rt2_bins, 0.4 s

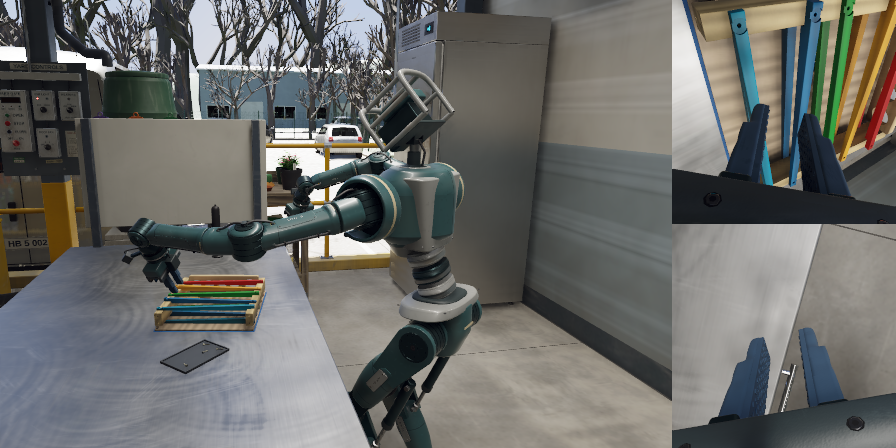R 637 -156 917, 36 -10 -93, -22 -97 1, 24. L 518 486 892, 11 -50 -86, 35 -79 50, 24. Base. Camera -654 1276 1387, 59 -78 -22, -80 -60 1

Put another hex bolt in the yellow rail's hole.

0 128 128 128 128 128 128 199 104 141 126 127 100 76 199 128 128 128
